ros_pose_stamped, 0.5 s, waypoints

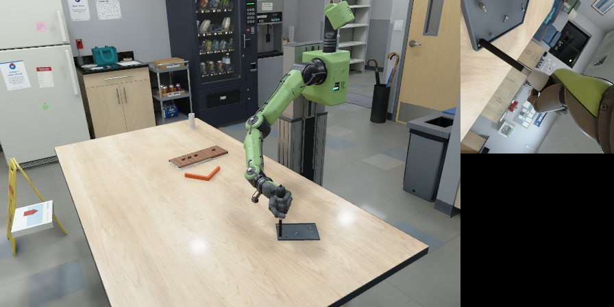R 529 -665 143, 72 -69 -5, 69 73 -2, 0, tips 35 64 102, 20 38 68, 5 37 67, -9 33 61. Base. Camera 1299 -1264 778, -80 45 -40, 50 86 -4
pose: {position: {x: 0.5294, y: -0.6646, z: 0.1428}, orientation: {x: 0.262, y: 0.677, z: -0.262, w: 0.636}}
gripper: {position: 0.0000}
thumb: {thumb_x: 0.0347, thumb_y: 0.0637, thumb_z: 0.1024}
index: {index_x: 0.0200, index_y: 0.0379, index_z: 0.0679}
middle: {middle_x: 0.0051, middle_y: 0.0370, middle_z: 0.0671}
ring: {ring_x: -0.0095, ring_y: 0.0334, ring_z: 0.0615}
base: {forward: 0.0000, left: 0.0000, turn_left: 0.000}

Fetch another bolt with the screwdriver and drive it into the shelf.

pose: {position: {x: 0.5296, y: -0.6625, z: 0.1478}, orientation: {x: 0.254, y: 0.679, z: -0.258, w: 0.639}}
thumb: {thumb_x: 0.0342, thumb_y: 0.0650, thumb_z: 0.1016}
index: {index_x: 0.0210, index_y: 0.0448, index_z: 0.0588}
middle: {middle_x: 0.0061, middle_y: 0.0460, middle_z: 0.0581}
ring: {ring_x: -0.0104, ring_y: 0.0436, ring_z: 0.0528}
base: {forward: 0.0001, left: 0.0000, turn_left: 0.000}
